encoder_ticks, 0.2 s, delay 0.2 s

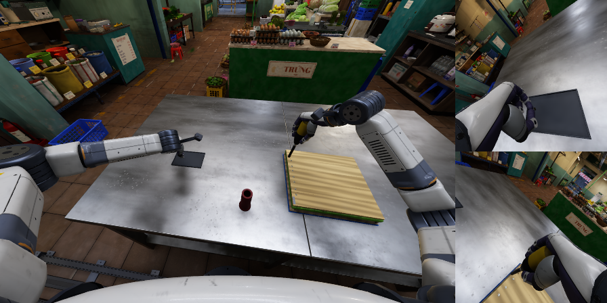R joints 41 51 -24 109 59 -81 21, 570 -279 195, 0 11 -99, 97 24 3, 27, tips 15 24 124, 24 65 125, 5 67 125, -10 43 56, -22 42 51. L joints 76 45 -98 101 36 -71 90, 606 220 47, 3 1 -100, -94 -33 -4, 0, tips 18 -41 106, 19 -54 107, 7 -44 64, -10 -42 58, -22 -41 53. Torso joints 647. Base. Head 0 48. Camera 130 0 597, 67 0 -74, 0 -100 0
2517,2631,1770,3287,2721,1125,2288,27,15,24,124,24,65,125,5,67,125,-10,43,56,-22,42,51,2918,2556,937,3195,2460,1240,3076,0,18,-41,106,19,-54,107,7,-44,64,-10,-42,58,-22,-41,53,647,0,0,2048,2048,2593

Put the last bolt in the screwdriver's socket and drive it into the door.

2533,2578,1776,3338,2696,1104,2426,12,18,53,114,22,53,122,5,53,119,-10,44,56,-21,41,52,2979,2597,973,3246,2551,1274,2967,0,18,-43,104,20,-51,106,7,-44,64,-10,-42,57,-21,-41,53,646,0,0,2048,2048,2594
